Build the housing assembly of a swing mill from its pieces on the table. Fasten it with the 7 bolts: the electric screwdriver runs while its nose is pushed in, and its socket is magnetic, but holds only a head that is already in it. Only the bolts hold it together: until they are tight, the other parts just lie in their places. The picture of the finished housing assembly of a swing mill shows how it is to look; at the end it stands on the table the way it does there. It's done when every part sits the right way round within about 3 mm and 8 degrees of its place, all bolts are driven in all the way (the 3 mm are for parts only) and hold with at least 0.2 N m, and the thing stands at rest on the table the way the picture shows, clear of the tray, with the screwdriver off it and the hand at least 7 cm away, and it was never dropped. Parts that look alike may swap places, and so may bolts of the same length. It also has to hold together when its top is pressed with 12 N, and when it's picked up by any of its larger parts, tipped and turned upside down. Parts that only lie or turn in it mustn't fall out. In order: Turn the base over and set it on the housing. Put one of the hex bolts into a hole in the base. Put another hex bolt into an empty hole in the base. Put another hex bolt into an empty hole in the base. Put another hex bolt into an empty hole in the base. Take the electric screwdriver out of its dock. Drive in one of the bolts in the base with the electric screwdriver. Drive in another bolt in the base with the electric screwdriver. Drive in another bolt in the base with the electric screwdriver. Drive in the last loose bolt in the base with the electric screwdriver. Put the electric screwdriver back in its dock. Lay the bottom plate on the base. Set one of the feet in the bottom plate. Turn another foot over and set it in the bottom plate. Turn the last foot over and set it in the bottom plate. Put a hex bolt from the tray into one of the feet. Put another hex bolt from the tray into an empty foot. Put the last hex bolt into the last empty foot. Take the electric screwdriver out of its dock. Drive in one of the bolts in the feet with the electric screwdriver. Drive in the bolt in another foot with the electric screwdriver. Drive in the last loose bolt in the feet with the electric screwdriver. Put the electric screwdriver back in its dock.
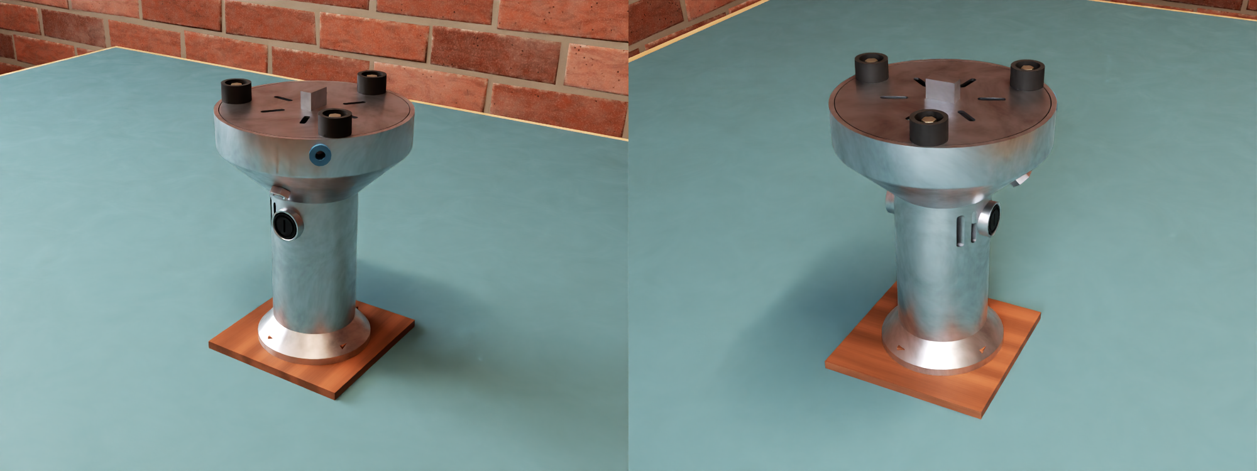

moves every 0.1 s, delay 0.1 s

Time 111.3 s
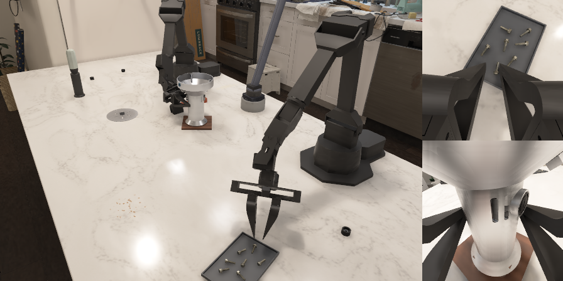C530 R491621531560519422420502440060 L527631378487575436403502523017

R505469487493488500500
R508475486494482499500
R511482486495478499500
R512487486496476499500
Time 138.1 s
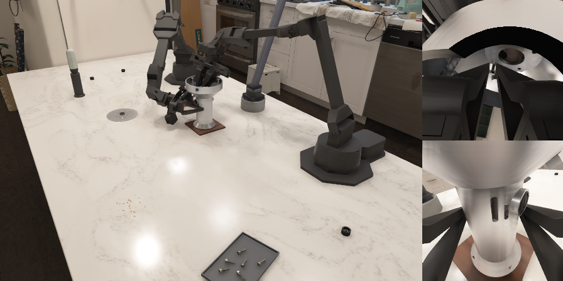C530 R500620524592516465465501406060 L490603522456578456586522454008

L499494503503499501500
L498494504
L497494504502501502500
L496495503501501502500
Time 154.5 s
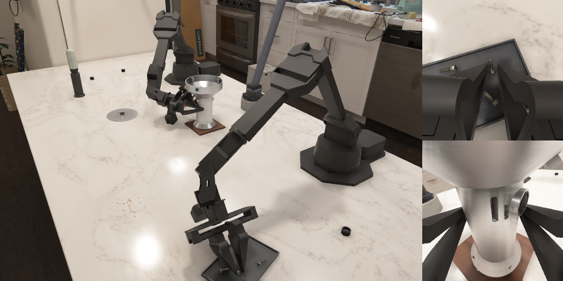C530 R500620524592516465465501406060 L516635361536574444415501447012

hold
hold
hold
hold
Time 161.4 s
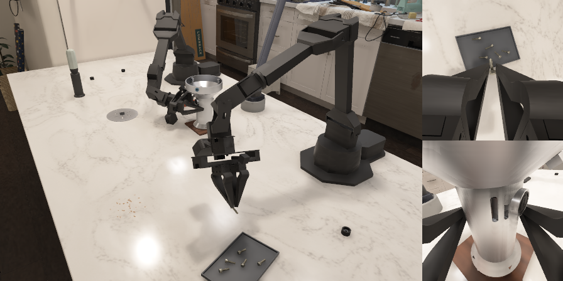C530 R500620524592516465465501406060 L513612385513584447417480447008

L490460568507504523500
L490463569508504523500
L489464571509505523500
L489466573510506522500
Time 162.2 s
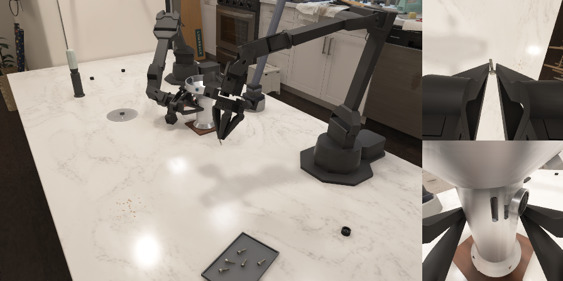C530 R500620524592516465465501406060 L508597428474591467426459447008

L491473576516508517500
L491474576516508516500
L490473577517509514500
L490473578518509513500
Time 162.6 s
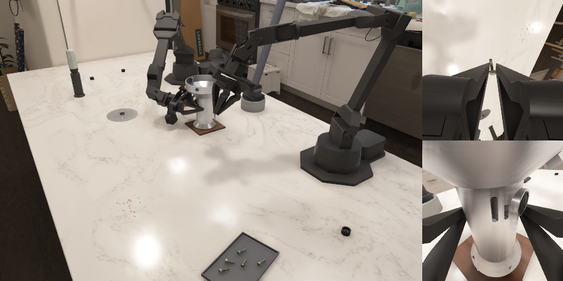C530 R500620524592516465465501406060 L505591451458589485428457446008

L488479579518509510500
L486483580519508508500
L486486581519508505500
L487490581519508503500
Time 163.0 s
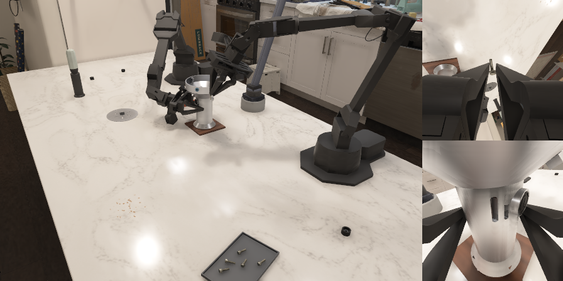C530 R500620524592516465465501406060 L501587478451586509426463444008

L487492581519507501500
L488493581519507500500
L489497580518506498500
L491502578517505496500
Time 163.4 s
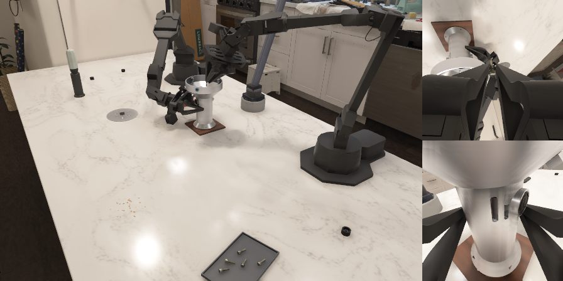C530 R500620524592516465465501406060 L499587499453584527422474443008

L491510575514505494500
L490518571511506493500
L490525559506506493500
L492528545502505494500
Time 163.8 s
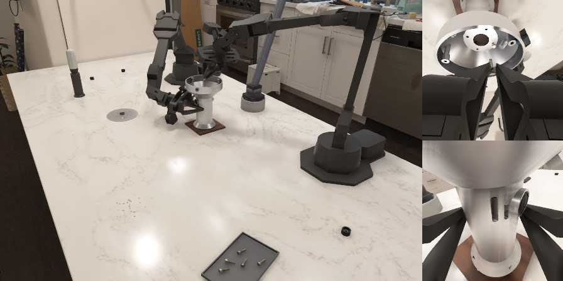C530 R500620524592516465465501406060 L496593523463583541417489446008

L494522529500503496500
L496513517500502498500
hold
L496497506
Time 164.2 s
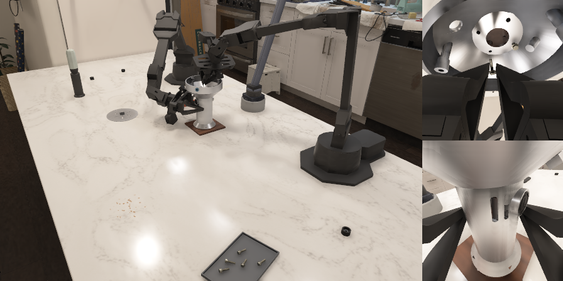C530 R500620524592516465465501406060 L496601529468586541415493448008

hold
hold
hold
hold
hold
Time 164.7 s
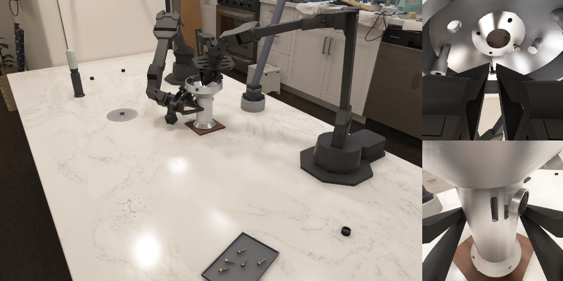C530 R500620524592516465465501406060 L496601530469586541415494448008

hold
hold
hold
hold
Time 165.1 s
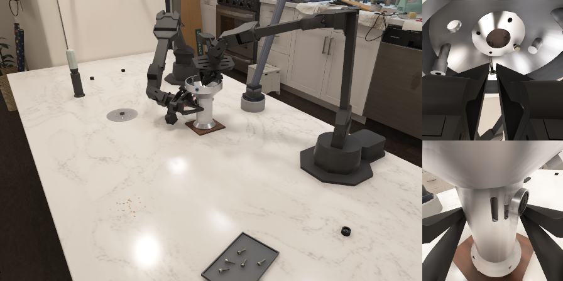C530 R500620524592516465465501406060 L496601530469586541415494448008

hold
hold
hold
hold
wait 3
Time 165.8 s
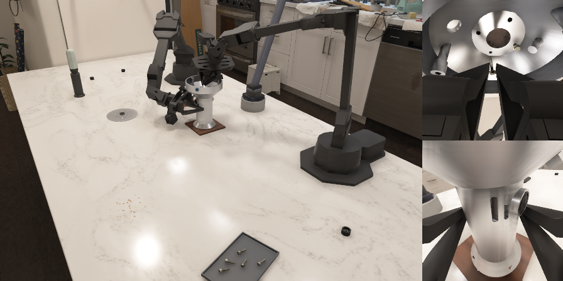C530 R500620524592516465465501406060 L495601530469586541415494448008

hold
hold
hold
hold
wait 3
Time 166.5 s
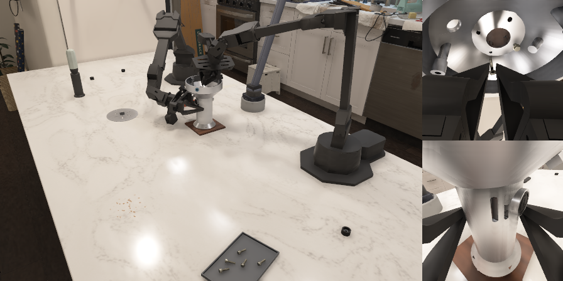C530 R500620524592516465465501406060 L495601530469586541415494448008

hold
hold
hold
hold
hold
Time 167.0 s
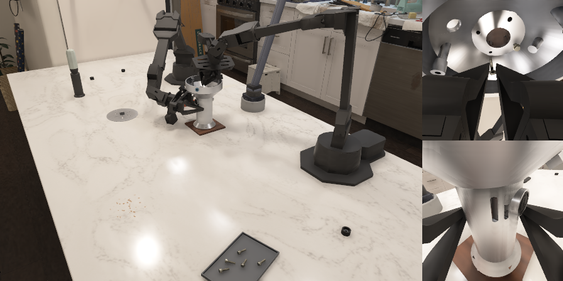C530 R500620524592516465465501406060 L495601530469586541415494448008

hold
L498493503
hold
hold
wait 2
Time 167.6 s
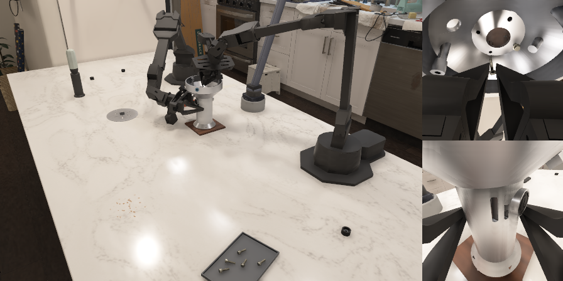C530 R500620524592516465465501406060 L495601530469586541415494448008

hold
hold
hold
L499497503501500501500
L499502502501499501500
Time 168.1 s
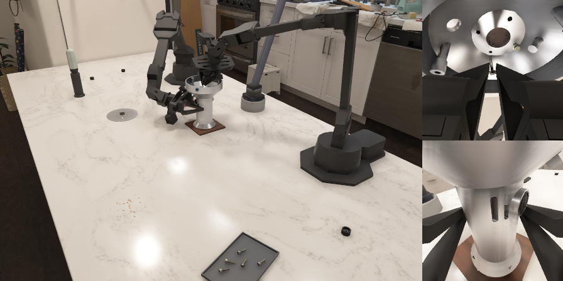C530 R500620524592516465465501406060 L495601530469586541415494448008

L499505502502498500500
L500507501
L500506501
L499504501
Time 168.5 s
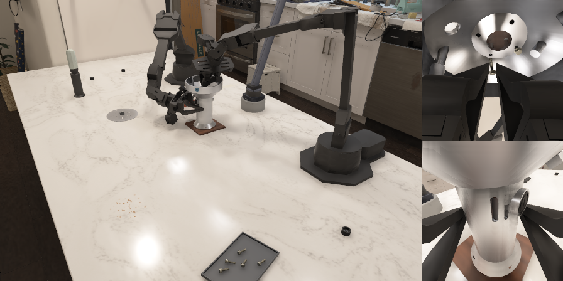C530 R500620524592516465465501406060 L495604530469585541415494447008

L499503501
L499503500501499500500
L500502499500499500500
L501502498499500500500
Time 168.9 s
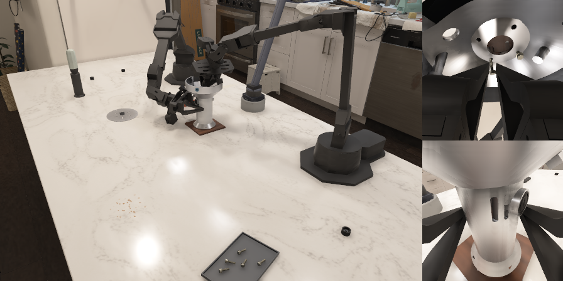C530 R500620524592516465465501406060 L495605530469585541416495447008

L501502498500500499500
L501502500
L501501501501499499500
L500501501501499500500
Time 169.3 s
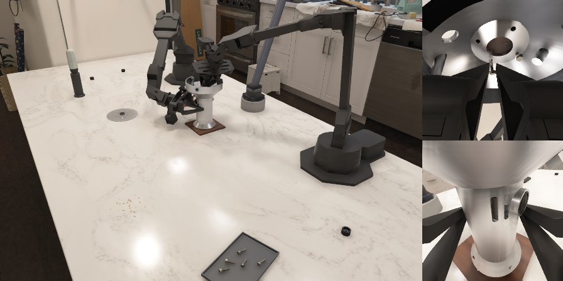C530 R500620524592516465465501406060 L495605530469586541416495447008

L499500502
L499499502501499501500
L498498501
L498498500500500502500
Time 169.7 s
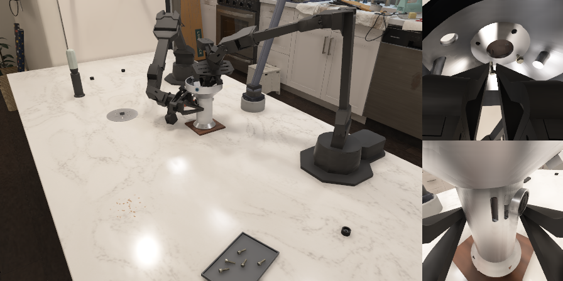C530 R500620524592516465465501406060 L495606530469586541416495446008

L497496500
L496494500499501502500
L497493500
L498493500500501501500
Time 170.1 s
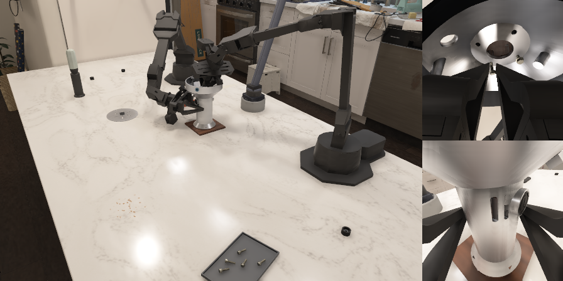C530 R500620524592516465465501406060 L495606530469586541416495446008

L499495501501500500500
L501497502502500499500
L500497503502499500500
L499497503503499500500
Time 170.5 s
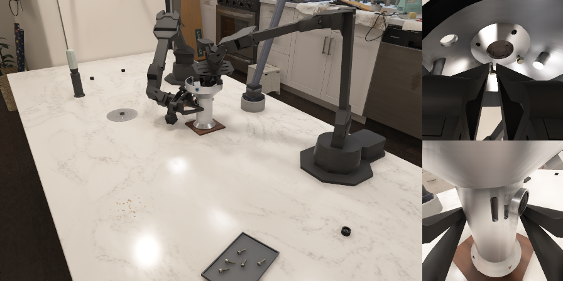C530 R500620524592516465465501406060 L495606530469586541416496446008

L498497503503499501500
L497497502502499502500
L497495502
L496493501500500503500
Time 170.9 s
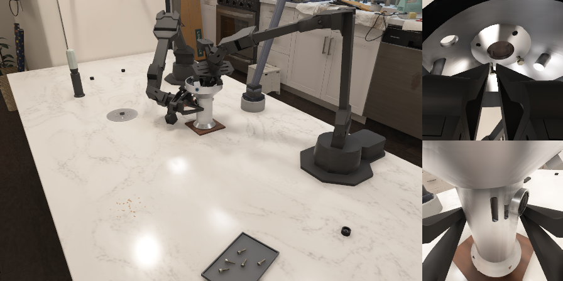C530 R500620524592516465465501406060 L495606530469586542416496446008

hold
hold
hold
hold
hold
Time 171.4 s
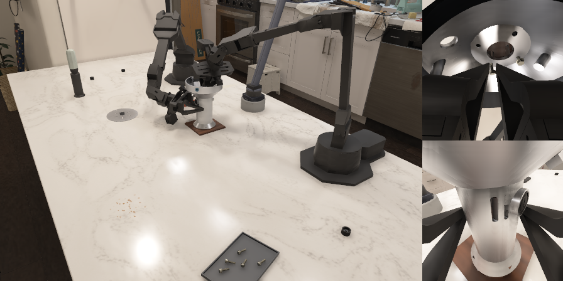C530 R500620524592516465465501406060 L495607530469586541416495446008

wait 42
L497491501
L497489501502500502514
L498487501502500502504
hold
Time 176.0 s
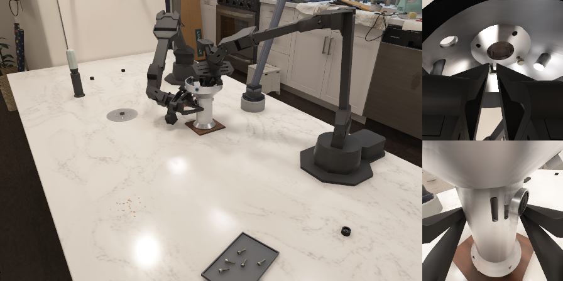C530 R500620524592516465465501406060 L495607530469586541416496446012

L498483500502500503500
L497476499503499505500
L498468497
L500461495
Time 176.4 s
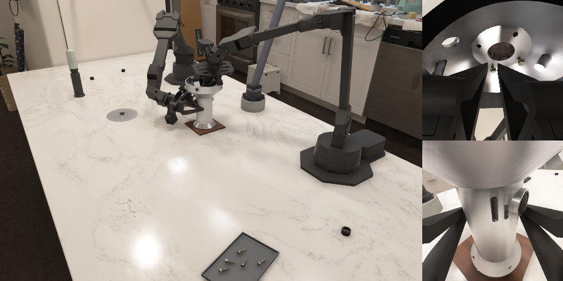C530 R500620524592516465465501406060 L496607530470586541416496446012

L502453492503499506500
L502449490504499508500
L503449480502498509500
L503451465499497509504
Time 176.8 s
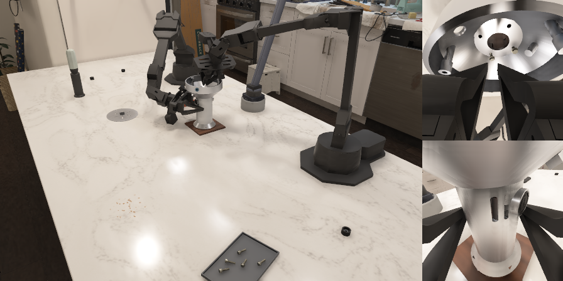C530 R500620524592516465465501406060 L497599528468585542416495446012

L505457449494496507500
L507466437490495505500
L507474429487495503500
L507481424486494501500
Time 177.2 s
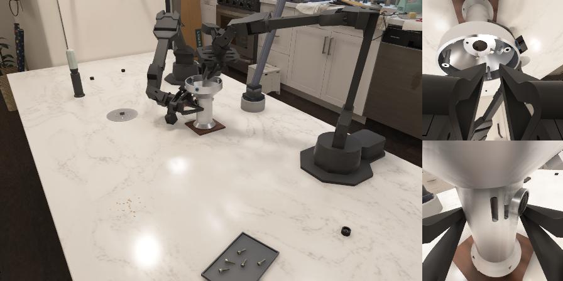C530 R500620524592516465465501406060 L497590513463586534419487443016

L507487421485493498500
L508491420485492496503
L506497421484491493500
L504503422484490491500
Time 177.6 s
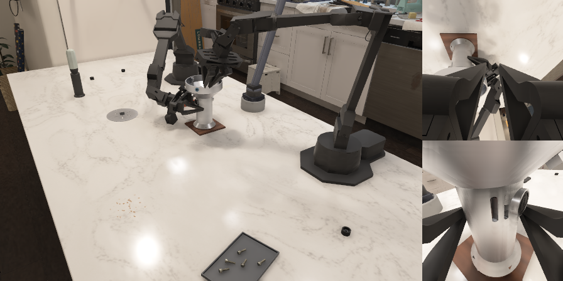C530 R500620524592516465465501406060 L499590490465592517422481441019

L503506422484490489496
L503506422485490488497
L504508422486489486500
L505507423486489485500
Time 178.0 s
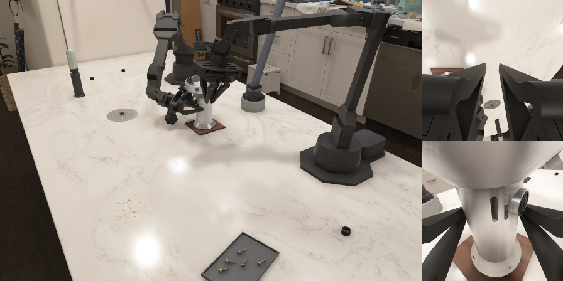C530 R500620524592516465465501406060 L501594464479598495426481436016

L506508424487488484500
L507509425487488483500
L507511425488488482500
L507512425489488481504
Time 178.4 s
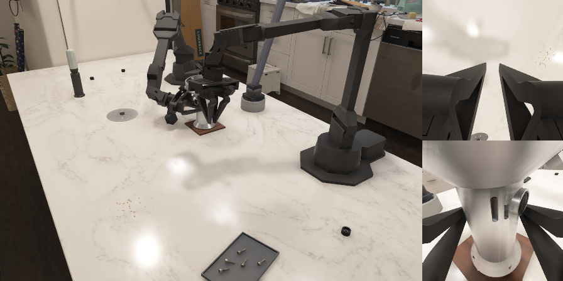C530 R500620524592516465465501406060 L503598441500598480431485429016

L508513426490488481500
L509514426491488481500
L509515427491487481500
L507517428492487481504
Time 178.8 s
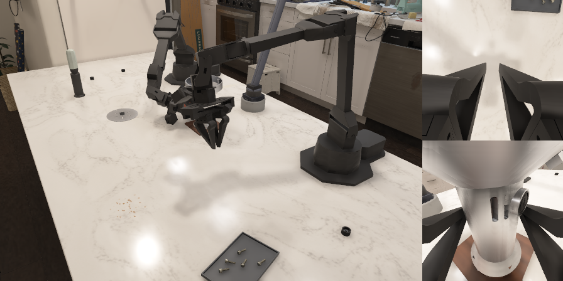C530 R500620524592516465465501406060 L505602422520594473437492423017

L507519429492487481497
L506520429493487482500
L506522430493487483500
L506523432493487484500
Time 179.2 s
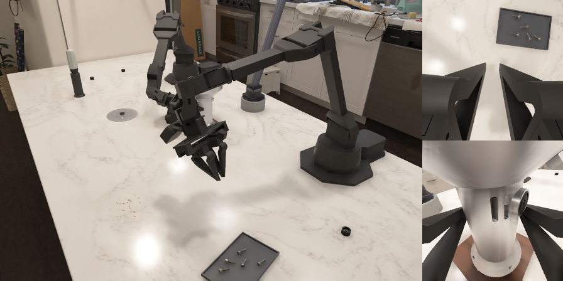C530 R500620524592516465465501406060 L507610398546584471448498415017

L506525434493487486500
L505528437494487489500
L504531444495488493500
L504533453496490497500
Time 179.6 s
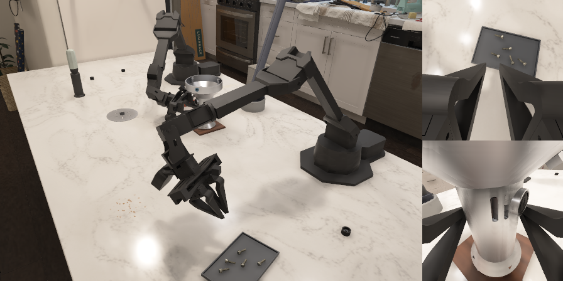C530 R500620524592516465465501406060 L508619381560575473458500409017

L503527465497493499500
L502518477
L501507487
hold
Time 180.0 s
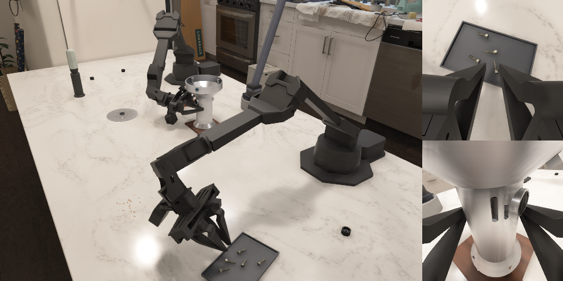C530 R500620524592516465465501406060 L509629371564573476465500406017

hold
hold
L499493496
hold
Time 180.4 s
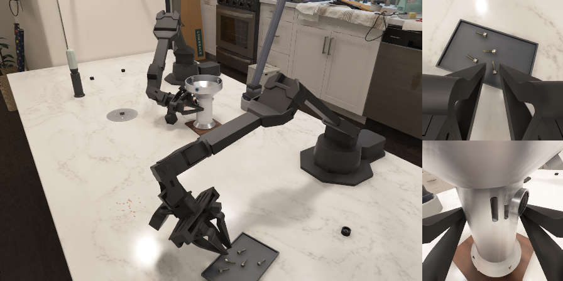C530 R500620524592516465465501406060 L509630370564573476465500406017

hold
hold
hold
hold
hold
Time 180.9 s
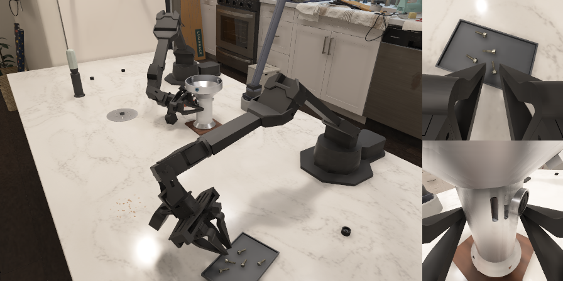C530 R500620524592516465465501406060 L509630370564573476465500406017

hold
hold
hold
hold
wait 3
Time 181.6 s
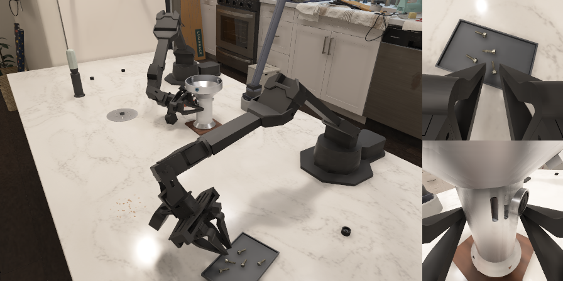C530 R500620524592516465465501406060 L509630370564573476465500406017

hold
hold
hold
hold
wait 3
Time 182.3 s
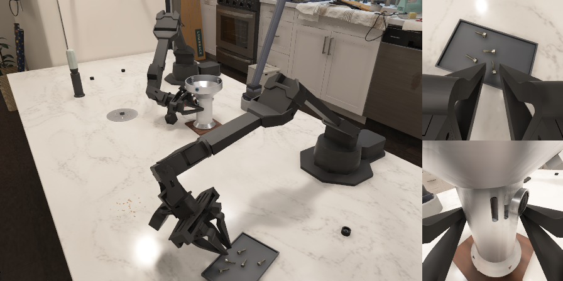C530 R500620524592516465465501406060 L509630370564573476465500406017

hold
hold
hold
hold
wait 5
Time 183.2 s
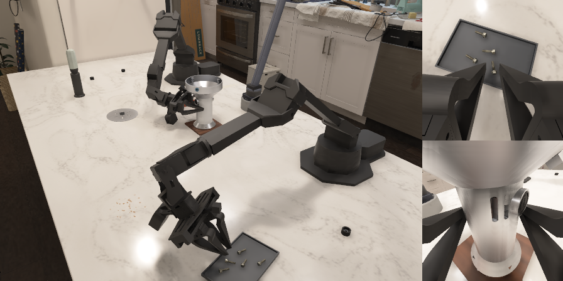C530 R500620524592516465465501406060 L509630370564573476465500406017

hold
hold
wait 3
L500496497499499501497
L501502496
